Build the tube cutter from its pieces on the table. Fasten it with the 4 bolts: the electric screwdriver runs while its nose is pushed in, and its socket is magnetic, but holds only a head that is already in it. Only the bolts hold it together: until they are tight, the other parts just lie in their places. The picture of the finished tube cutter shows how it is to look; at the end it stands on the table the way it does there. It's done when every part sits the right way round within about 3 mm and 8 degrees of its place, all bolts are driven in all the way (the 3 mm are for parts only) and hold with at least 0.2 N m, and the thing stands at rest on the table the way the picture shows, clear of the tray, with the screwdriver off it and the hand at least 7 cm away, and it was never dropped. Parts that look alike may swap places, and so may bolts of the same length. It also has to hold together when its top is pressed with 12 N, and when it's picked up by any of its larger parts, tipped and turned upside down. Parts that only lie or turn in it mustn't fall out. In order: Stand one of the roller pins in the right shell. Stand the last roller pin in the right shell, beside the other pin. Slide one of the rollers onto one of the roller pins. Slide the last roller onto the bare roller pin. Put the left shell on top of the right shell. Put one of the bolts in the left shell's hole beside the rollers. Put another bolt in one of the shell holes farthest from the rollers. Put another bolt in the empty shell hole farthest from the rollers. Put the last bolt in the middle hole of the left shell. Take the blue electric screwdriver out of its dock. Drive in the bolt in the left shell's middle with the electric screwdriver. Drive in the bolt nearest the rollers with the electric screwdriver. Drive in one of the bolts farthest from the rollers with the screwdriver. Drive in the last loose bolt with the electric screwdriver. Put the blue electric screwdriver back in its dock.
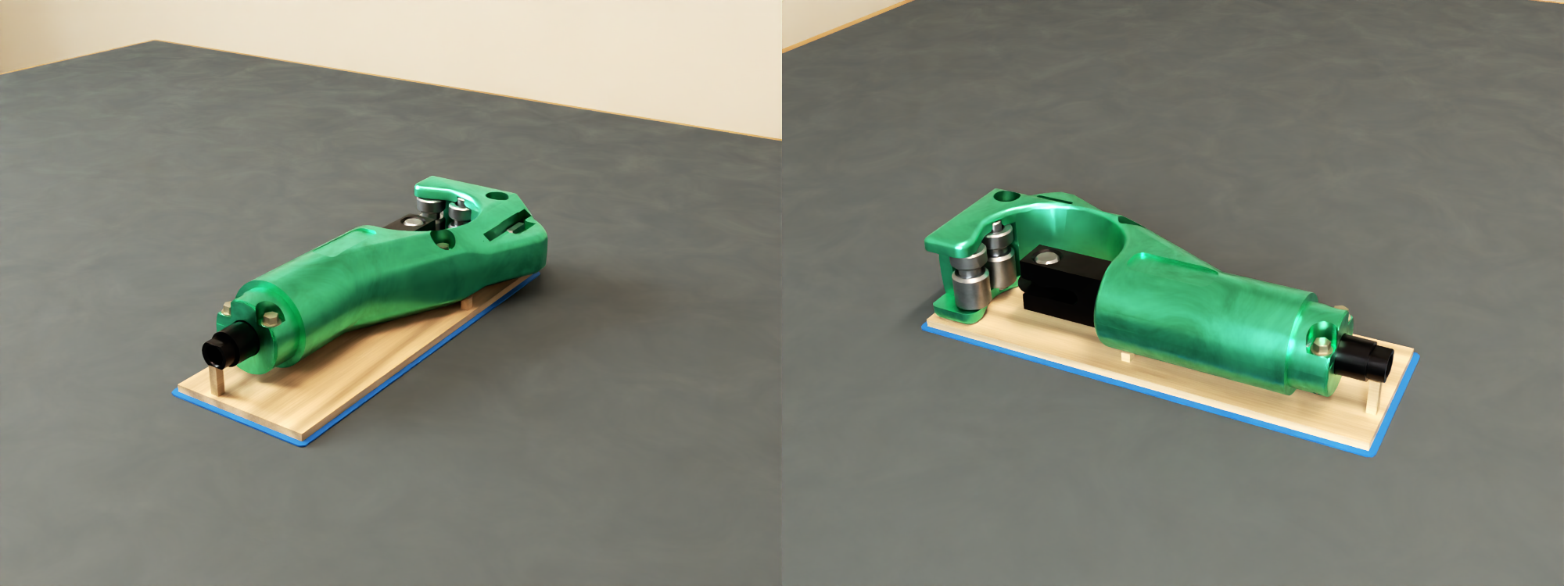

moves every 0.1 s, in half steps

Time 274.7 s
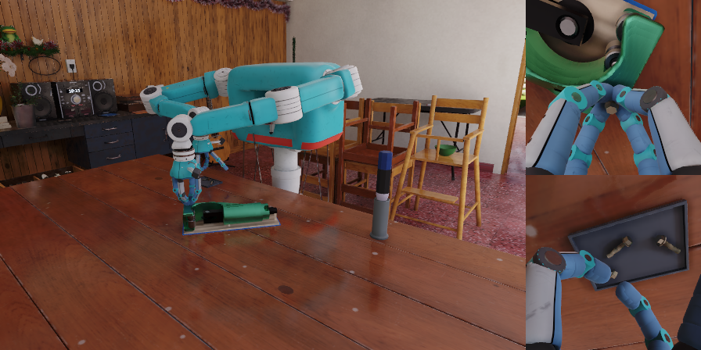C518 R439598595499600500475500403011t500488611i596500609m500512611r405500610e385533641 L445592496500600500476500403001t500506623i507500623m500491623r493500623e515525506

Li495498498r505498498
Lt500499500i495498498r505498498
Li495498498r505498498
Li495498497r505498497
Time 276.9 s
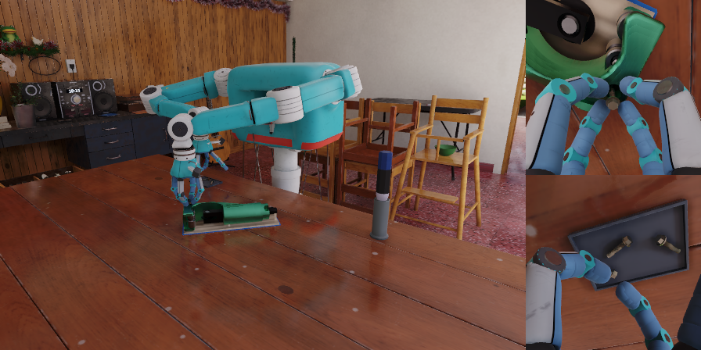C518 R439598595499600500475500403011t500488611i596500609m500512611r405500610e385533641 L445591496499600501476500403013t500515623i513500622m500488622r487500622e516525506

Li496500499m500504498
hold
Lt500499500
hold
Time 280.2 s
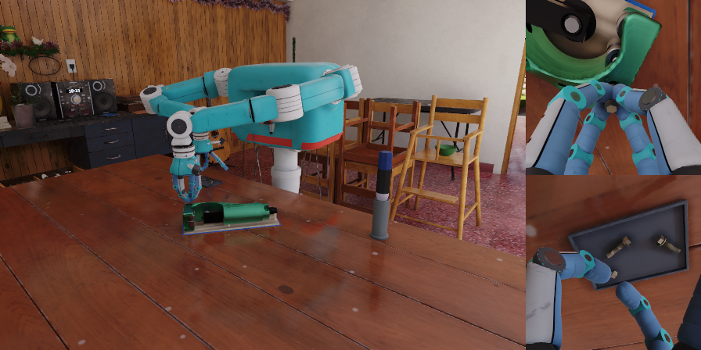C518 R439598595499600500475500403011t500488611i596500609m500512611r405500610e385533641 L445589496500600500476500403001t500506624i508500623m500492624r493500623e515524506

L501484502
L501488502
hold
hold
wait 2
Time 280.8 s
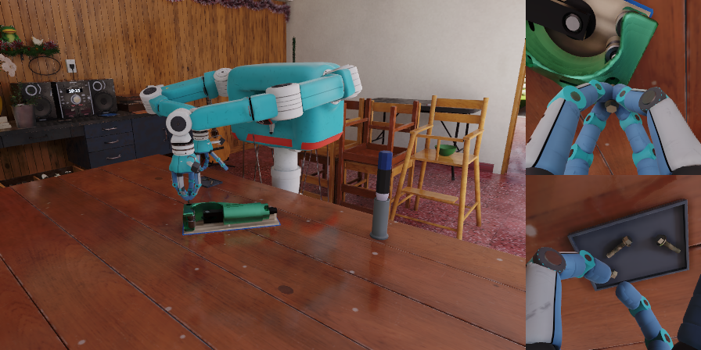C518 R439598595499600500475500403011t500488611i596500609m500512611r405500610e385533641 L445588496500600500476500403001t500506624i508500623m500492624r493500623e515523506

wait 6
Li495499498r505499497
Li495499498r505499497
Lm500507496r505499497
Li495499497
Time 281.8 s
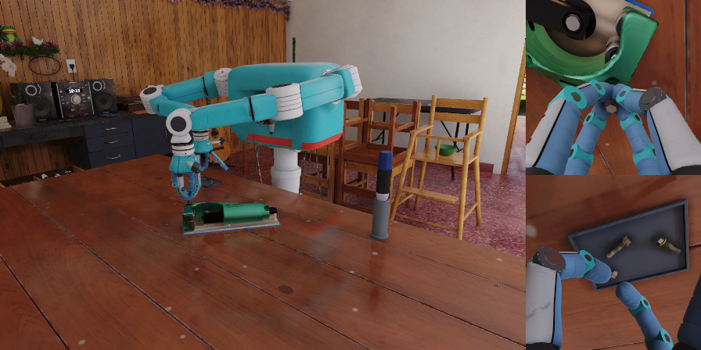C518 R439598595499600500475500403011t500488611i596500609m500512611r405500610e385533641 L445588496500600500476500403001t500506624i508500623m500492624r493500623e515523506

Li495499497
L502498501r505499498
L501504504i495499498r505499498
L501508502498500501500i495499498r505499498
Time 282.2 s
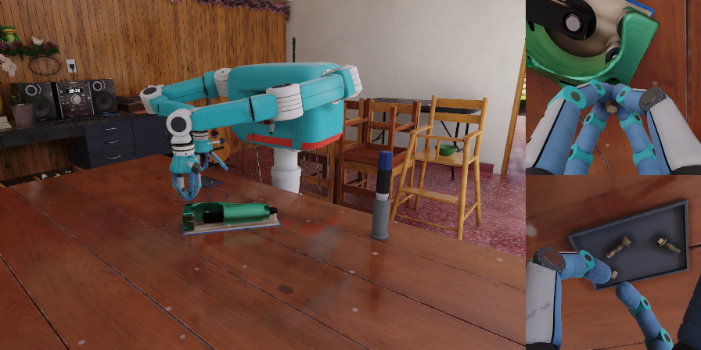C518 R439598595499600500475500403011t500488611i596500609m500512611r405500610e385533641 L445589496500600500476500403001t500506624i508500623m500492623r493500623e515523506

L501510502i495499498
L502510501i495499497r505499497
L502508501i495499497r505499497
L500504500r505499497
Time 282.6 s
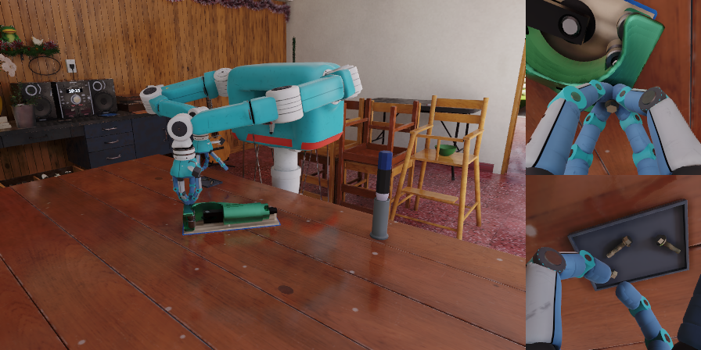C518 R439598595499600500475500403011t500488611i596500609m500512611r405500610e385533641 L445592496500600500476500403001t500506624i508500623m500492623r493500623e515525506

L500502500i495499498r505499498
L501500502i495499498r505499498
Li495499498r505499498
L500500500i495499498r505499498
Li495499498r505499498
Li496499498r505499498
Li495499498r505499498
Li495499498r505499497
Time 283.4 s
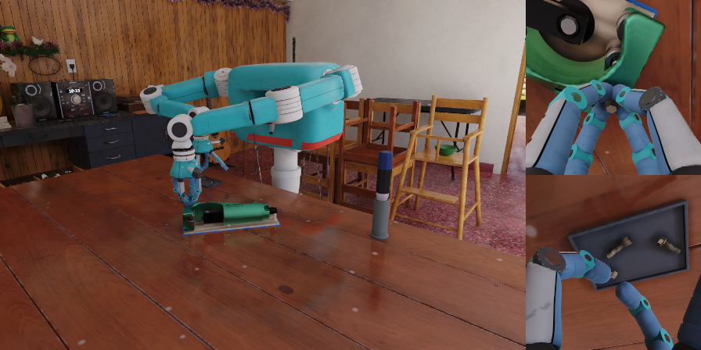C518 R439598595499600500475500403011t500488611i596500609m500512611r405500610e385533641 L445592496500600500476500403001t500506623i508500623m500492623r493500624e515525506

Li495499498r505499497
Li495499497r505499497
Lt500497498i496499498m500506497r505499498
Lt500499499i498500499m500503499r502500499
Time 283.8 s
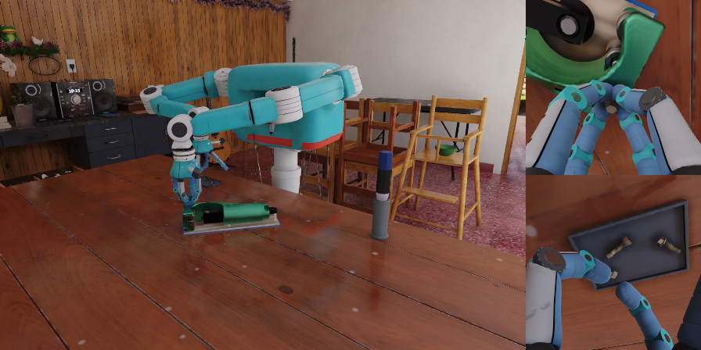C518 R439598595499600500475500403011t500488611i596500609m500512611r405500610e385533641 L445592496500600500476500403001t500506623i508500623m500492623r493500624e515525506

Lt500501500i501500500m500499500r499500500
Lt500502500i502500500m500498500r498500500
Lt500503500i503500500m500497500r497500500
Lt500505500i505500500m500496499r495500500
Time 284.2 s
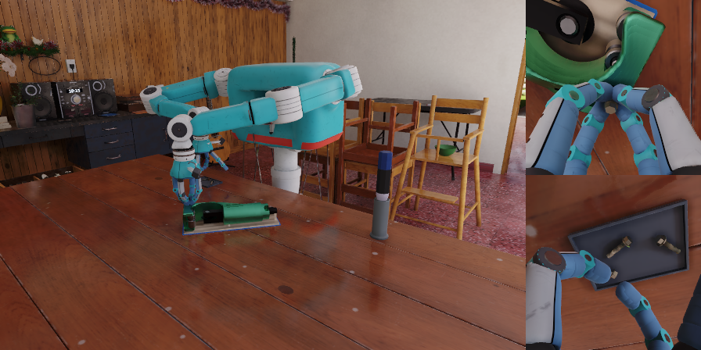C518 R439598595499600500475500403011t500488611i596500609m500512611r405500610e385533641 L445592496500600500476500403005t500507622i509500623m500489623r492500623e515525506

Lt500505501m500496500
Lt500505501i505500501m500499500r494500501
Lt500506501i506500501m500499500r494500501
L502498501t500507501i506500501r494500501
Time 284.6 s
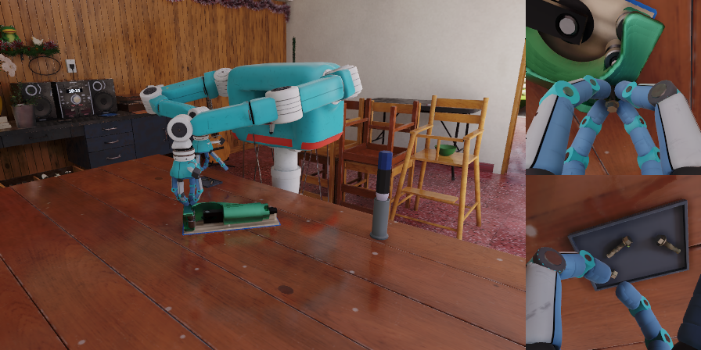C518 R439598595499600500475500403011t500488611i596500609m500512611r405500610e385533641 L445592496500600500476500403012t500512623i513500623m500487623r487500623e515525506

L502496501502500499500r495500501
L502494499t500504501
L500492500t500501500i501500500r501500500
Lt500496499i494500498m500505498r506500498
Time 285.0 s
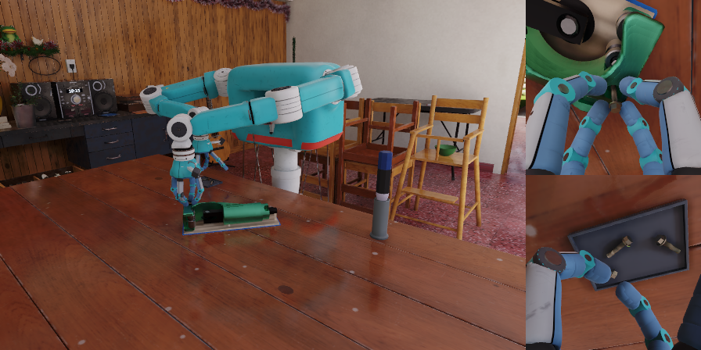C518 R439598595499600500475500403011t500488611i596500609m500512611r405500610e385533641 L445591496500600501476501403016t500516623i516500623m500487623r484500623e515525506

Lt500495498r507500497
hold
hold
hold
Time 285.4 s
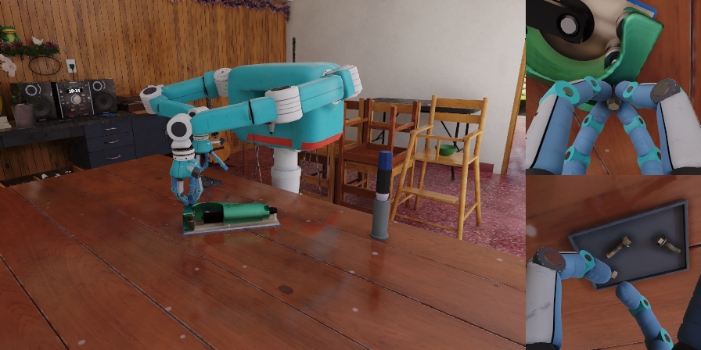C518 R439598595499600500475500403011t500488611i596500609m500512611r405500610e385533641 L445591496500600501476501403007t500512621i511500621m500491621r490500621e515525506

hold
hold
hold
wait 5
L499494498
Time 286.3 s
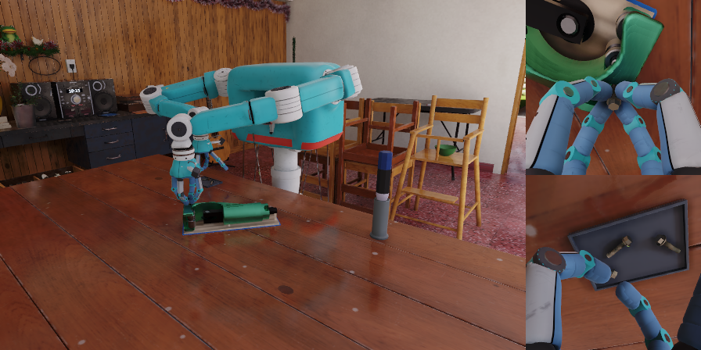C518 R439598595499600500475500403011t500488611i596500609m500512611r405500610e385533641 L445591496500600501476501403007t500512621i511500621m500491621r490500621e515525506

L496492495
L499492496
L508494498
L513496502499500502500
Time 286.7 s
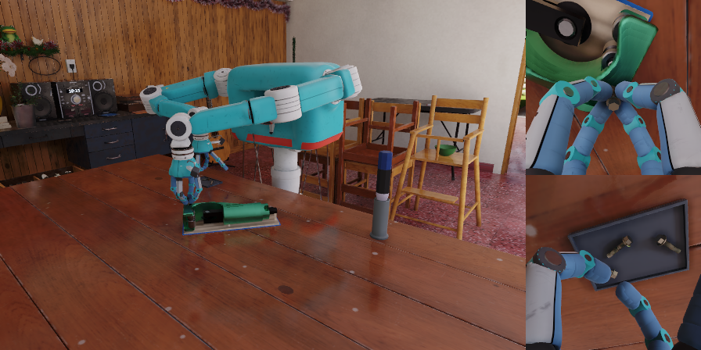C518 R439598595499600500475500403011t500488611i596500609m500512611r405500610e385533641 L445591495500600501476501403007t500512621i511500621m500491621r490500621e515525506

L511498509
L504498513500500500500
L495496512
L490496507
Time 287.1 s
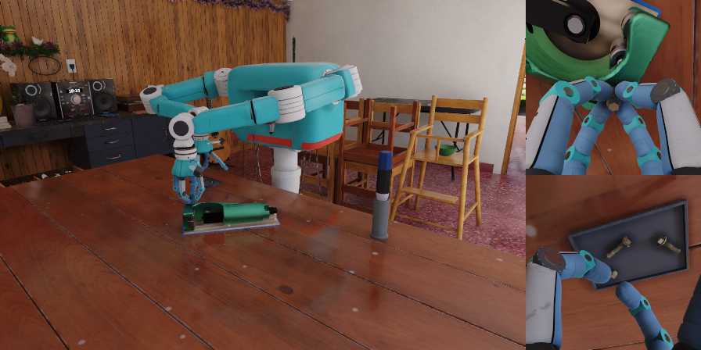C518 R439598595499600500475500403011t500488611i596500609m500512611r405500610e385533641 L445591497499600500476500403007t500512621i511500621m500491621r490500621e516525505

L489496499
L492496494
L497496490
L504496493
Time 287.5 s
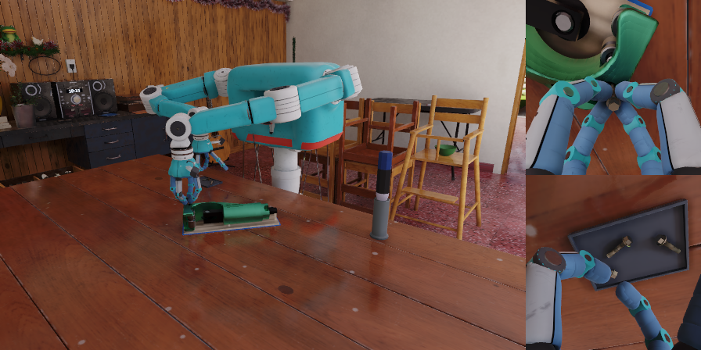C518 R439598595499600500475500403011t500488611i596500609m500512611r405500610e385533641 L444591496499600500476500403007t500512621i511500621m500491621r490500621e514525507

L507496502
L506496507
hold
L502496501
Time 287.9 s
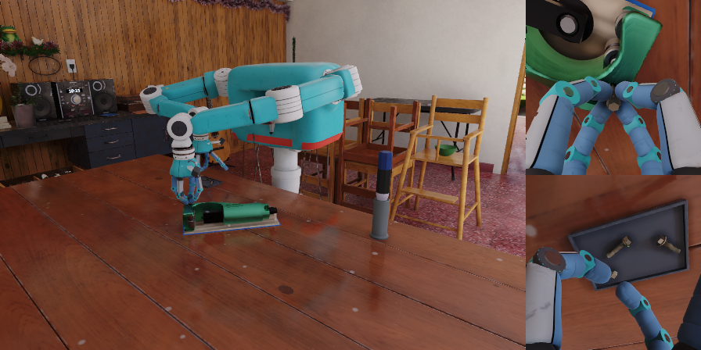C518 R439598595499600500475500403011t500488611i596500609m500512611r405500610e385533641 L444591496499600500476500403007t500512621i511500621m500491621r490500621e515525506

hold
hold
hold
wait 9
L506496500
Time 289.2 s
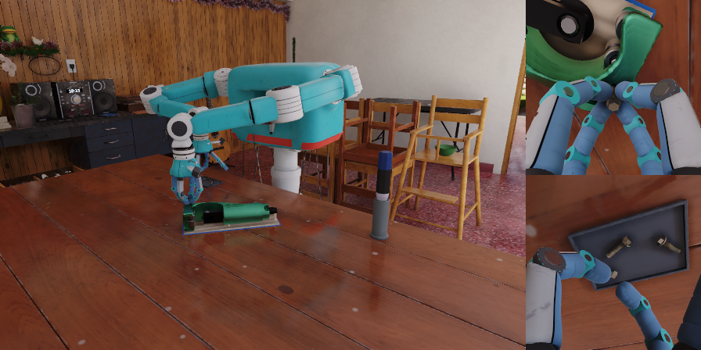C518 R439598595499600500475500403011t500488611i596500609m500512611r405500610e385533641 L445591496499600500476500403007t500512621i511500621m500491621r490500621e515525506

L513496500
L507496504
L498496509
L490496509
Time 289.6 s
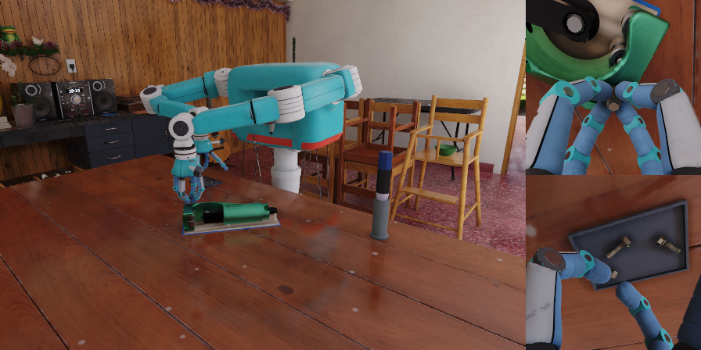C518 R439598595499600500475500403011t500488611i596500609m500512611r405500610e385533641 L445591497499600500476500403007t500512621i511500621m500491621r490500621e517525505

L488496501
L492496494
L497496490
L505496488
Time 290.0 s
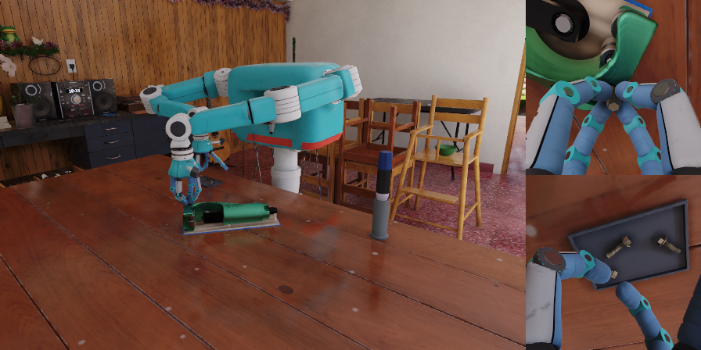C518 R439598595499600500475500403011t500488611i596500609m500512611r405500610e385533641 L444591495499600500476500403007t500512621i511500621m500491621r490500621e514525507

L510496493
L513496500
L511496509
L503496510
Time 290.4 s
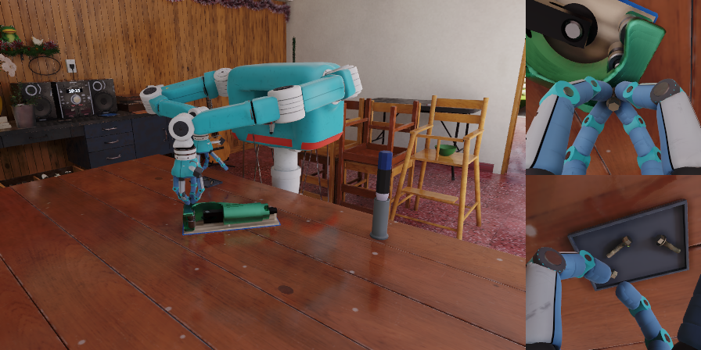C518 R439598595499600500475500403011t500488611i596500609m500512611r405500610e385533641 L446591496499600500476500403007t500512621i511500621m500491621r490500621e517525505

L495496504
L492496502
hold
hold
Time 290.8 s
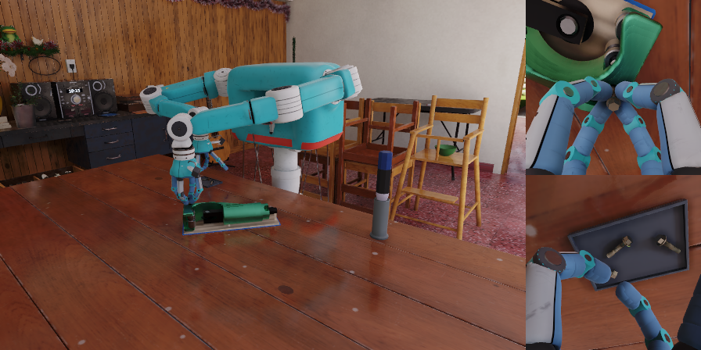C518 R439598595499600500475500403011t500488611i596500609m500512611r405500610e385533641 L445591496499600500476500403007t500512621i511500621m500491621r490500621e515525506

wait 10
L502500501
hold
L501498502
hold
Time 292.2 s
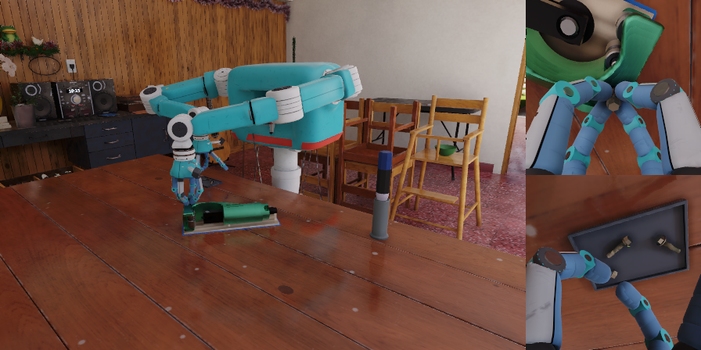C518 R439598595499600500475500403011t500488611i596500609m500512611r405500610e385533641 L445592496499600500476500403007t500512621i511500621m500491621r490500621e516525506

hold
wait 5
L502494501
L502490501
L502486501
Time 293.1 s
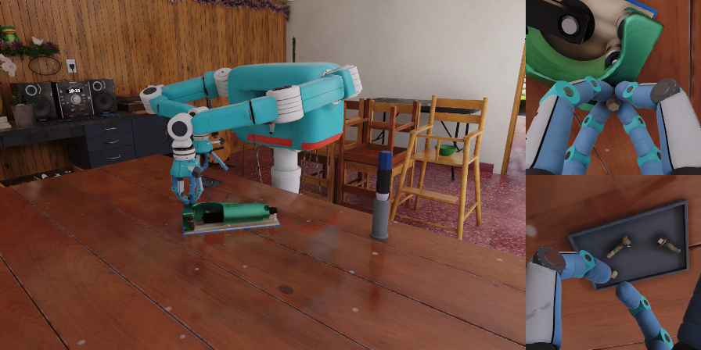C518 R439598595499600500475500403011t500488611i596500609m500512611r405500610e385533641 L445591496499600500476500403007t500512621i511500621m500491621r490500621e516525506

L501484502
L501484502
L500484500
L500486500
